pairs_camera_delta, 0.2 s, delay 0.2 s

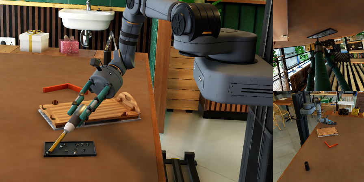R -178 77 1320, -46 64 -62, 82 57 -2, 37. Base. Camera 528, 6 -96 -28

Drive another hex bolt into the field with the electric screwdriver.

position x=-1 y=+1 z=+0 rotation rx=+0.1 ry=+0.1 rz=+0.2 grip=-17 | base forward=+0 left=+0 turn_left=+0.0
